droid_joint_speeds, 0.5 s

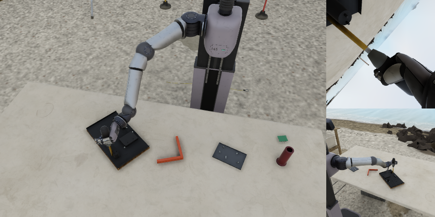R joints 84 45 45 54 -23 37 -110, 674 -473 165, 49 -85 -20, 87 49 0, 0, tips 13 34 101, 17 38 104, 4 32 101, -11 38 103. Torso joints 825. Base. Camera 1227 -39 1125, -64 -15 -76, -21 98 -1

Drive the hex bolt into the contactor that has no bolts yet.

[0.00, 0.00, 0.00, 0.00, 0.00, 0.00, 0.01, 1.00, 0.000, 0.000, 0.000, 0.000, 0.000, 0.000, 0.000, 0.000, 0.000, 0.000, 0.000, 0.000, 0.000, 0.000, 0.000, 0.000]
